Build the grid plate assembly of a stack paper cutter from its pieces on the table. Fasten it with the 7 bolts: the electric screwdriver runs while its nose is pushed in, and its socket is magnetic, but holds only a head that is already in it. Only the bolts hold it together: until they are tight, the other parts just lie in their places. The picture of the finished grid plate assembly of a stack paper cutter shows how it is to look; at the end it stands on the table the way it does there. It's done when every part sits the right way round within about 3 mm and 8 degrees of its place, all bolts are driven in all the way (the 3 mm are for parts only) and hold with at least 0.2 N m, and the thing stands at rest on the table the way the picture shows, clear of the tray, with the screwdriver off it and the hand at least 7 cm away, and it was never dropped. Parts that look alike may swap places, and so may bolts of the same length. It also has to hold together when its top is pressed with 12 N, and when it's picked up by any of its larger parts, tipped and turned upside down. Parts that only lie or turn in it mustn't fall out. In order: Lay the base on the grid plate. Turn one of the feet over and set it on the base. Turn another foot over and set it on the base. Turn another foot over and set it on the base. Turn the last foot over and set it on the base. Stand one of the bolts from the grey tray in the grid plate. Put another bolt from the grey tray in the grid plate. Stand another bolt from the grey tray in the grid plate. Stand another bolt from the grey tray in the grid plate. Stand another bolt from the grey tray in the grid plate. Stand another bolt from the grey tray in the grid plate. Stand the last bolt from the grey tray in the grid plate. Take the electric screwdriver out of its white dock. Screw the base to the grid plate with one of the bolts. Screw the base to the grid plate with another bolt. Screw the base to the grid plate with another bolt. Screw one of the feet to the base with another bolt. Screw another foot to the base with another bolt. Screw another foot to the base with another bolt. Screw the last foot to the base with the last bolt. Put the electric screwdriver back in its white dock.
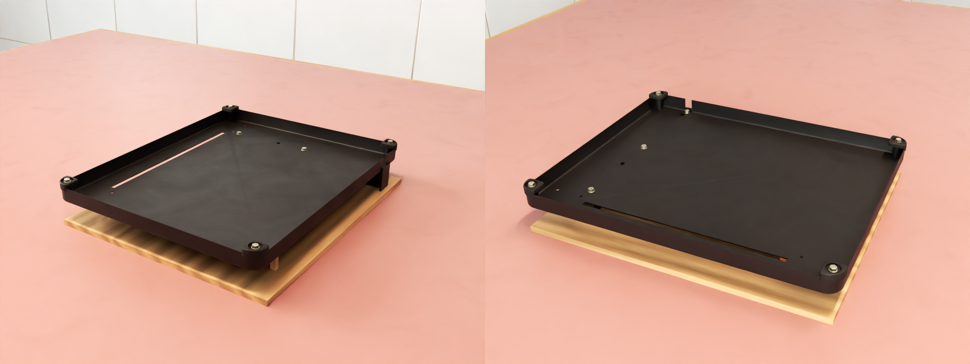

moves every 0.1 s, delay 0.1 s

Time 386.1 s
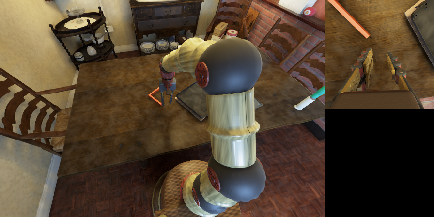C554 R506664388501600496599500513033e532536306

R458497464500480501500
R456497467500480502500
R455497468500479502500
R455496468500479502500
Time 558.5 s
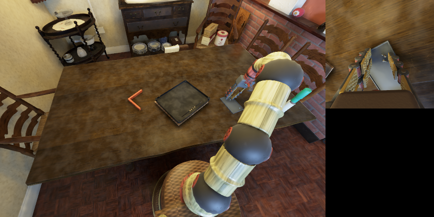C554 R626681415480598501598520492040e589565334

R500485499500500500500
R501486499
R500490499
R500493499
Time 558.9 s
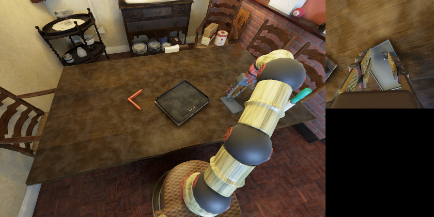C554 R626676415480598501598520492040e589563333

hold
R500497499
hold
hold
hold
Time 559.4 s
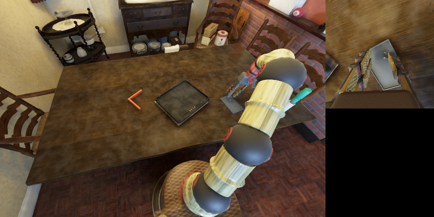C554 R626675415480598501598520492040e588563333

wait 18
R499497499
R499495499500502500500
R500494499500504500500
R500495499500509500500
R500498499500513500500
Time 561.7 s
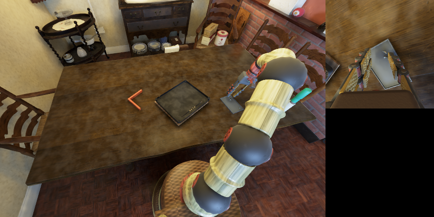C554 R626674415480598502597520488040e588562332

R500501499500513500500
R500502499500510500500
R500501500500506500500
hold
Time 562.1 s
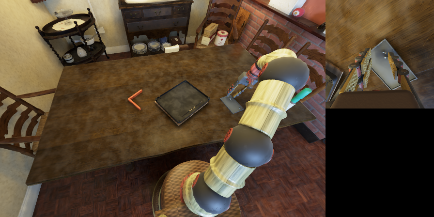C554 R626675416480598505594520472040e588561331

hold
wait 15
R498502499
R497508500
R496512500
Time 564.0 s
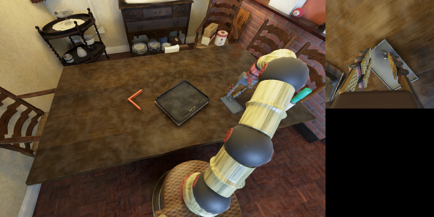C554 R626676416480598505594520471040e588561332

R497512501
R498508501
R499505500
R500501499
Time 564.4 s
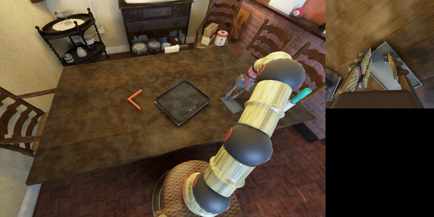C554 R625681416480598505594520471040e589564333

hold
hold
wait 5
R498499499
R497499498
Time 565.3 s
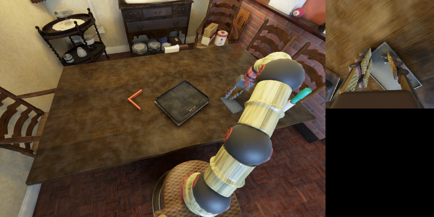C554 R626681416480598505594520471040e589564333

R495498498
R493498499
R490498501
R489498502
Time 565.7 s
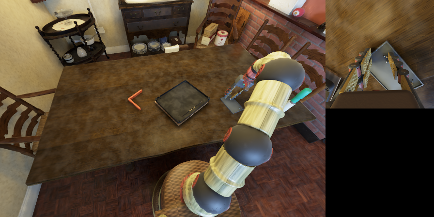C554 R624681416480598505594520471040e588563333

R489498502
R492498501
hold
R500497499
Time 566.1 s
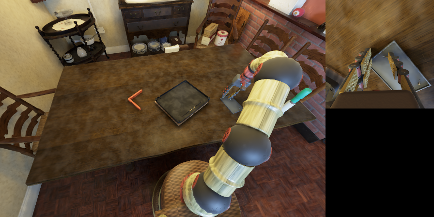C554 R620681417480598505594520471040e586563334

R503494498
R505489497
R507485497
R506484498
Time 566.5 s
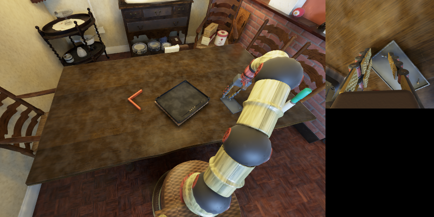C554 R621680417480598505594520471040e586562333

R504487498
hold
hold
hold
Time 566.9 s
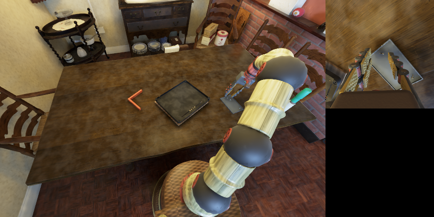C554 R623675417480598505594520471040e587561332

R499498499
hold
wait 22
R499498499501498499472
R500499498501494499500
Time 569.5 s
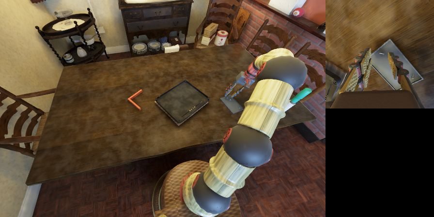C554 R623675417480598505594520471040e587561332

R500499497502488498500
R501500496503480496500
R501499496504473494500
R501499495503468493500
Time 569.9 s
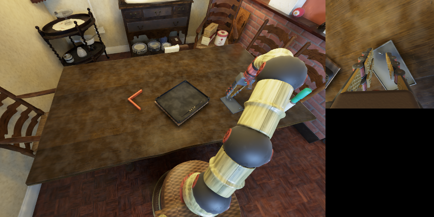C554 R623676416482598505598518488030e586560331

R501499495503466493500
R502499495503465493500
R501499495502465494500
R501500495501465494500
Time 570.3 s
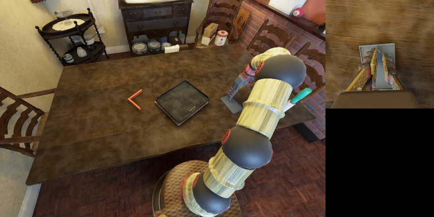C554 R624676414491600502591507540012e584559331

R501501496501466494500
R501501496500467494500
R500499496500471495500
R500499497500478497500
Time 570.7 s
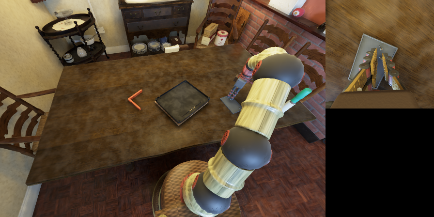C554 R625677413498600500563501578012e582558331

R500498498500486498500
R500499498
R499498498500498499500
hold
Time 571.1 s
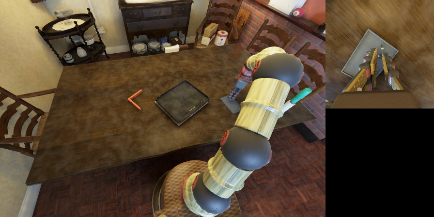C554 R625677413501600500549500587012e581558330

R499498499500500500500
hold
hold
hold
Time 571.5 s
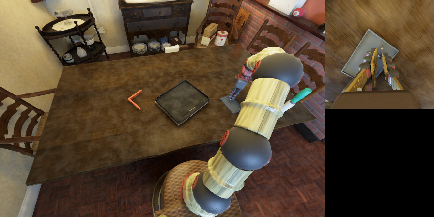C554 R625677413501600500548500588012e581558330

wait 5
R499499499
R499503499500503500500
R499507499500505500500
R499510499500505500500
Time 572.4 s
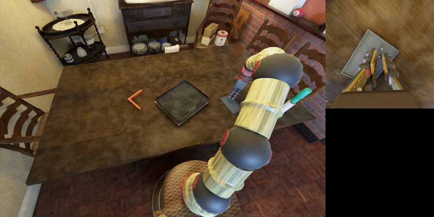C554 R625678413501600500551500586012e581558331

R499509500500504500500
R499507500
R499503499
R500501498
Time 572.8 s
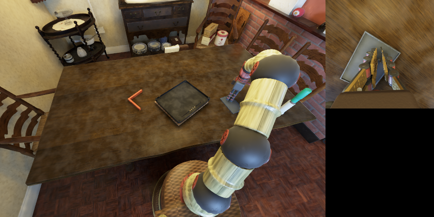C554 R625682413500600499554500584012e582560332

hold
hold
R499499499
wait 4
R499499499500500500494
R500499498
hold
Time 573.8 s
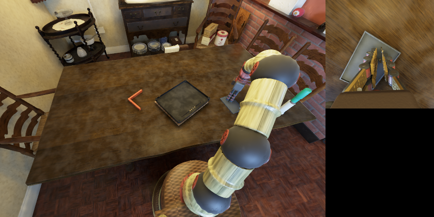C554 R625683413501600499554500584012e582560333

hold
hold
R499499499
hold
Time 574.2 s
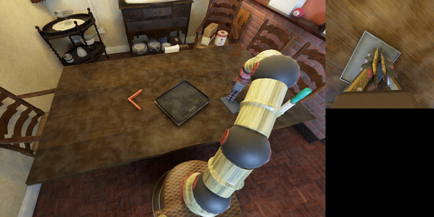C554 R625683413501600499554500584006e582560332

hold
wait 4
R499494498
R498488498
R492475497500497500500
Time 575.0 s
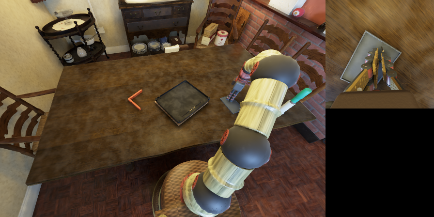C554 R624682412500600499554500584006e582560332

R484465496499494501500
R472462492498489502500
R463466489496484503500
R455475485495480503500
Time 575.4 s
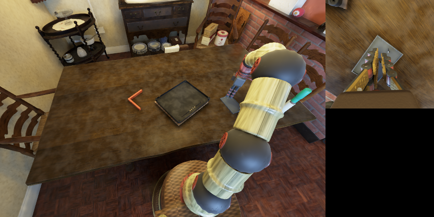C554 R617670410499600498545503589006e577554328

R450483483495478504500
R447490482495477505500
R448493483496476506500
R447497484496475507500
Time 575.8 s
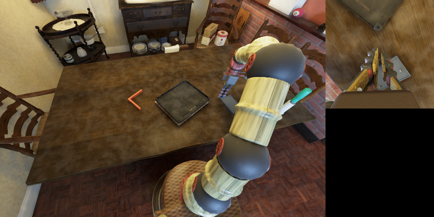C554 R597663404496599490515510598006e568547323

R447500485496474508500
R447501485496474508500
R448501484496474508500
R451506484497476508500
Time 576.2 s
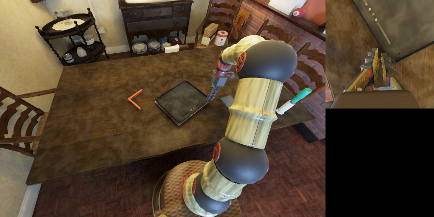C554 R576664398491598483478515596006e561544321

R456512485497479508500
R467514489498484507500
R480512493499490504500
R491507496500495502500
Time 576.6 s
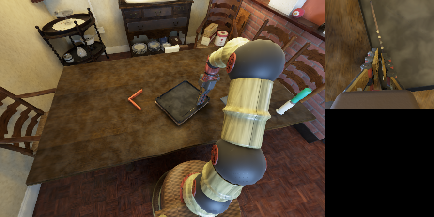C554 R560668393488596477452515586006e555544322

R497502498
R499498500500500501500
hold
hold
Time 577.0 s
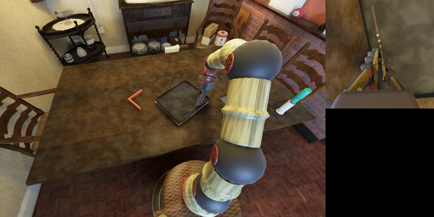C554 R559670392488596476449515585006e554545322

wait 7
R500499499
R500502499
R500505499
R499507499
